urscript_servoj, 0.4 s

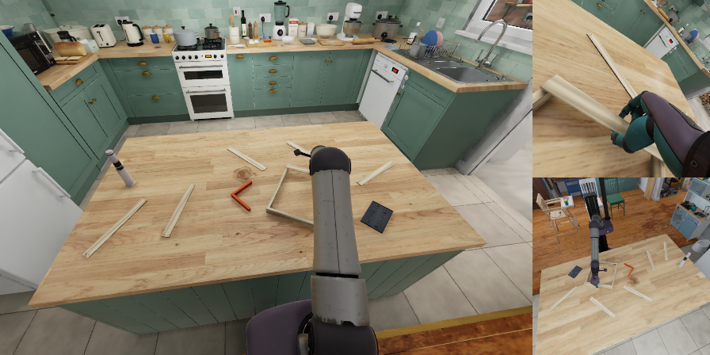R joints 11 69 -9 55 -4 21 20, 764 -206 44, 0 0 -100, 88 -48 0, 16, tips 15 26 124, 15 69 125, 7 45 64, -10 43 57, -22 41 52. Torso joints 662. Base. Camera 24 142 790, 70 -9 -71, -13 -99 0
servoj([0.1948, 1.1995, -0.1629, 0.9594, -0.0696, 0.3645, 0.3551])
rq_move(213)
set_thumb([0.015, 0.026, 0.124])
set_index([0.015, 0.069, 0.125])
set_middle([0.007, 0.045, 0.064])
set_ring([-0.010, 0.043, 0.057])
set_little([-0.022, 0.041, 0.052])
set_torso([0.662])
set_base([0.000, 0.000, 0.0000])

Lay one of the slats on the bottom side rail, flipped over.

servoj([0.1942, 1.2035, -0.1639, 0.9584, -0.0693, 0.3609, 0.3563])
rq_move(255)
set_thumb([0.016, 0.035, 0.123])
set_index([0.016, 0.061, 0.123])
set_ring([-0.011, 0.042, 0.056])
set_little([-0.021, 0.041, 0.052])
